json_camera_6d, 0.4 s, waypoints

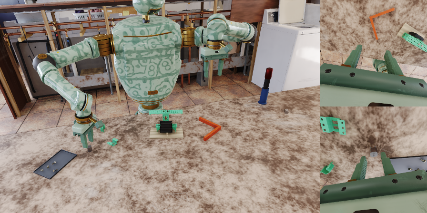R -322 160 932, -6 85 52, -28 49 -83, 35. L 243 -152 960, 5 87 49, -98 15 -16, 56. Base. Camera 1392, -5 -87 -49
{"right": {"position": [-0.322, 0.160, 0.932], "rotation": [0.960, 0.191, -0.206, -0.275, 0.489, -0.827], "gripper": 0.035}, "left": {"position": [0.243, -0.152, 0.960], "rotation": [0.213, 0.471, -0.856, -0.976, 0.150, -0.161], "gripper": 0.056}, "base": [0.000, 0.000, 0.000]}

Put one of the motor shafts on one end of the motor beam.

{"right": {"position": [-0.318, 0.158, 0.929], "rotation": [0.839, 0.543, 0.028, -0.296, 0.499, -0.815], "gripper": 0.035}, "left": {"position": [0.244, -0.152, 0.960], "rotation": [0.214, 0.472, -0.855, -0.975, 0.150, -0.161], "gripper": 0.056}, "base": [0.000, 0.000, 0.000]}
